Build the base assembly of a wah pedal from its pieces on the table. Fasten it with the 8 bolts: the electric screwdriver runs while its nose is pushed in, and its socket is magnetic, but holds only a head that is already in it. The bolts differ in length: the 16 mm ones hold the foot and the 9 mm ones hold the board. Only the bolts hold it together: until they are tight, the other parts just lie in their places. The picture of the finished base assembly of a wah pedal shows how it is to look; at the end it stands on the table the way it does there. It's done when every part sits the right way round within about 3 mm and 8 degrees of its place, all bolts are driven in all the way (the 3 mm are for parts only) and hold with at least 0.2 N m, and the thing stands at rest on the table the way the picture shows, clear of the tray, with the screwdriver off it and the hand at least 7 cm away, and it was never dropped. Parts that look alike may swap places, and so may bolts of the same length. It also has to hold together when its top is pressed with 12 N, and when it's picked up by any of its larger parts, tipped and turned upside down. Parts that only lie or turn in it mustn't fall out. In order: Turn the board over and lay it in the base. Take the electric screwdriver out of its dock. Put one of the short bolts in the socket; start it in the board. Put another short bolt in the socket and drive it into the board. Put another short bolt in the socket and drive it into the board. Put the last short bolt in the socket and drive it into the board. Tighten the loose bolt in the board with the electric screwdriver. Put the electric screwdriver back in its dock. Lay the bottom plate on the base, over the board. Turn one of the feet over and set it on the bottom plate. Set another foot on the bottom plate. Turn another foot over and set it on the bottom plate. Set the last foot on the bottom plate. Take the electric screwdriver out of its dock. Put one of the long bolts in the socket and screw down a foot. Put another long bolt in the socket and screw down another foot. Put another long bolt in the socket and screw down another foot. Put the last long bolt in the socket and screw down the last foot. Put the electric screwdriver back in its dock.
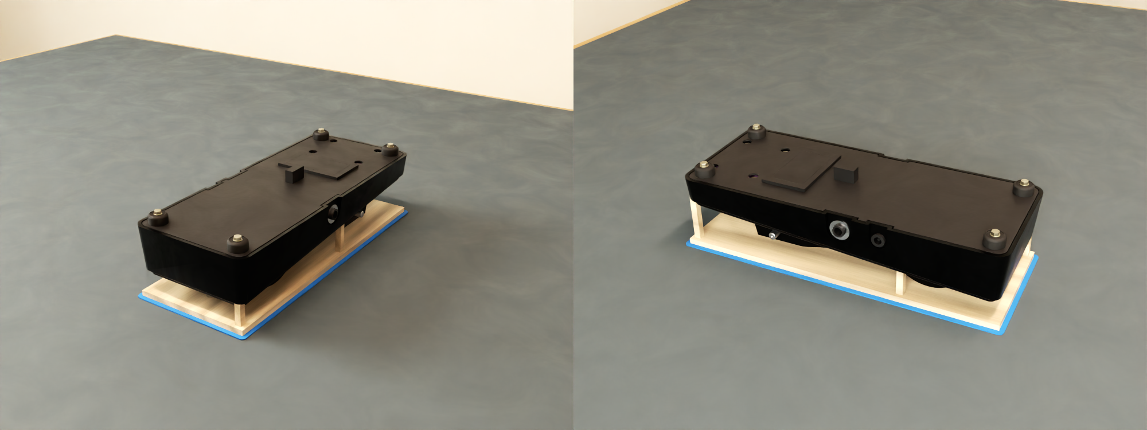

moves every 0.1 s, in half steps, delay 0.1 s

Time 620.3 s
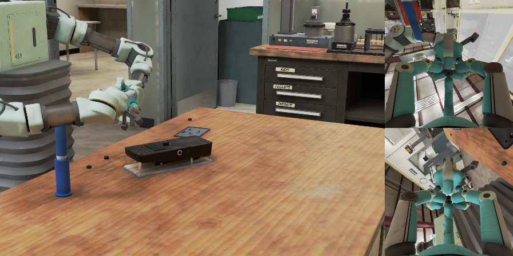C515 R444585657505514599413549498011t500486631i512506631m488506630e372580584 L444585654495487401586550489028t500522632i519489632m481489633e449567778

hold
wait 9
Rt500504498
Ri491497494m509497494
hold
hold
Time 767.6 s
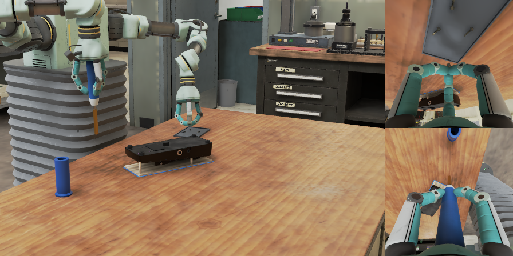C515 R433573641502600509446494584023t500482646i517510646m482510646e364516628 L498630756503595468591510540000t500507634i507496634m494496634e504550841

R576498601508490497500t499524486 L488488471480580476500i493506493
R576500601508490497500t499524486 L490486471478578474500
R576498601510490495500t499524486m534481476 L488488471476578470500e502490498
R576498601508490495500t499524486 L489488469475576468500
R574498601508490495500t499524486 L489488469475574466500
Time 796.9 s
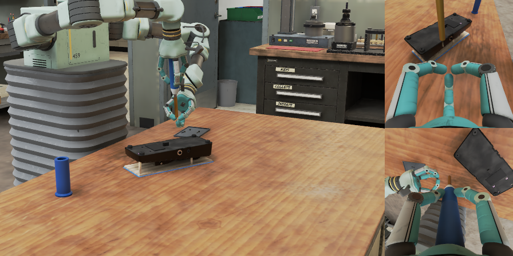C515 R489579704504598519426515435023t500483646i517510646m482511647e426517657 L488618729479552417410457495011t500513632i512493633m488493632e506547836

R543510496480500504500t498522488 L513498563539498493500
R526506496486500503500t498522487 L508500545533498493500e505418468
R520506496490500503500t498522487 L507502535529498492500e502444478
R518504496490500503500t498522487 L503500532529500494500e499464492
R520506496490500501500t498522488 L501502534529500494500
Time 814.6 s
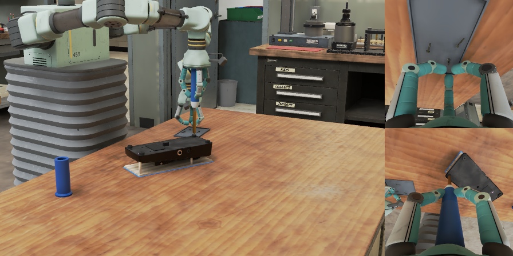C515 R503588701498600501425499433023t500483646i517510646m482511646e439518675 L499636782502598517406508466012t500514632i512493633m488493632e508536828

Rt497522488
Rt497522488
Rt497522488
Rt497522488
Rt497522488
Rt497522488
Rt497522488
Rt497522488
Rt497522488
Rt497522488
Rt497522488
Rt497522488
Rt497522488
Rt497522488
Rt497522488
Rt497522488
Rt497522488
Rt497522488
Rt497522488
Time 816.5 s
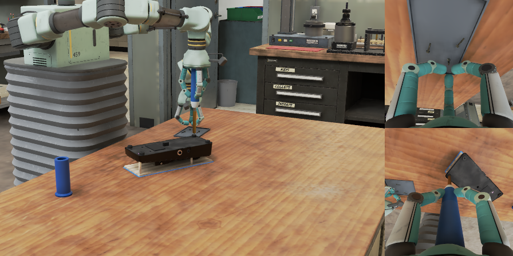C515 R503588701498600501425499433023t500483646i517510646m482511646e439518675 L499636782502598517406508466012t500514632i512493633m488493632e508536828

Rt497522488
Rt497522488
Rt497522488
Rt497522488
Rt497522488
Rt497522488
Rt497522488
Rt497522488
Rt497522488
Rt497522488
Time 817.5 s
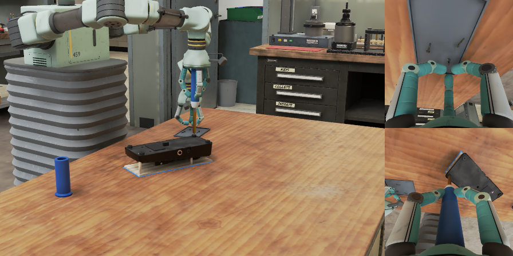C515 R503588701498600501425499433023t500483646i517510646m482511646e439518675 L499636782502598517406508466012t500514632i512493633m488493632e508536828

Rt497522488
Rt497522488
R496502500t497522488
R496508500t497522488
R496514500t497522488m534483476
R496518500t497521488
R496518500t497521488
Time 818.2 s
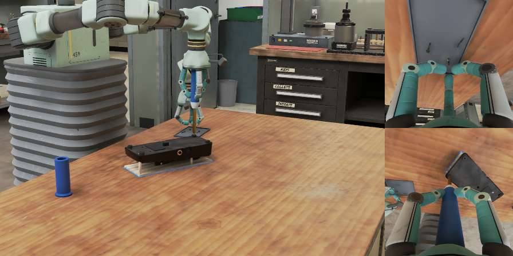C515 R503590701498600501425499433023t500483646i517510646m482511646e439519675 L499636782502598517406508466012t500514632i512493633m488493632e508536828

R496516500t497521488
R496518498t497521488
Rt497521488
Rt497521488
Rt500525485i469482477m533480475
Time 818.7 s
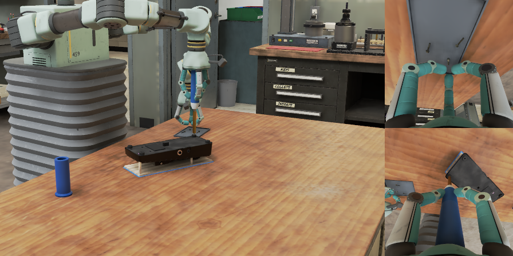C515 R503590701499600501425499433023t500483646i517510645m483511646e439520675 L499636782502598517406508466012t500514632i512493633m488493632e508536828

hold
hold
hold
hold
R496510500
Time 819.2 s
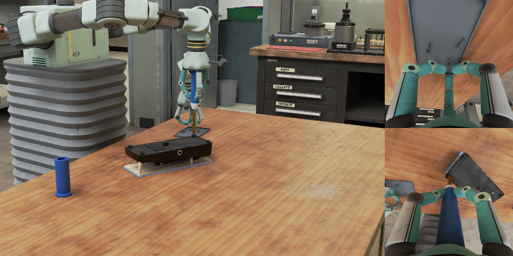C515 R503590701498600501425499433022t500483646i517510645m482511646e439520675 L499636782502598517406508466012t500514632i512493633m488493632e508536828

R496504500
R496498500
R496494498
R496494500
R496494500
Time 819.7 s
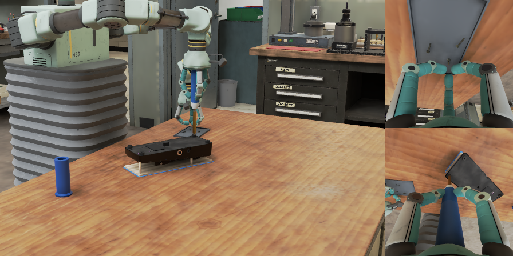C515 R503589701498600501425499433022t500483646i517509646m482511646e439519675 L499636782502598517406508466012t500514632i512493633m488493632e508536828

hold
hold
hold
hold
hold
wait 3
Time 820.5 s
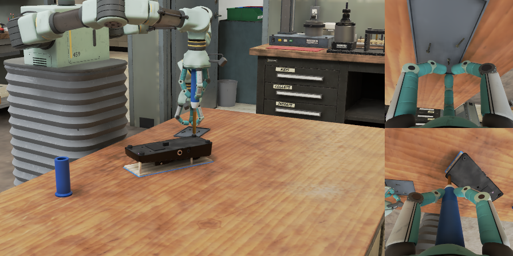C515 R503589701498600501425499433022t500483646i518509646m483511646e439519675 L499636782502598517406508466012t500514632i512493633m488493632e508536828

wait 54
R496500498
R496512498
R496524498
R494538498
R494540496
R494544496
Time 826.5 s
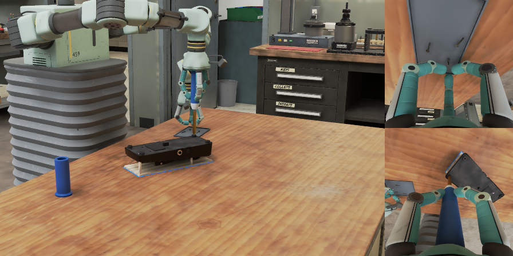C515 R503590701499600501425500433022t500483646i517509645m483511646e439520675 L499635783502598517406508466012t500514632i512493633m488493632e508536828

R497544494m532481476
R497544494
R495542494
R495542494
hold
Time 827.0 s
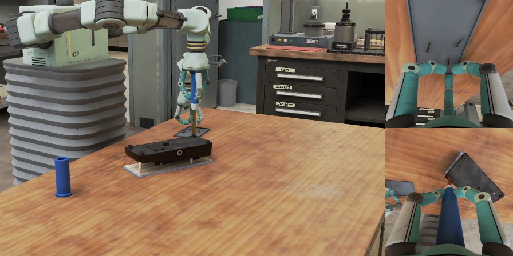C515 R503590701499600501425500433022t500483645i517509645m482511646e439520674 L499635783502598517406508466012t500514632i512493633m488493632e508536828

R494540496i469483478
hold
hold
hold
R494540496
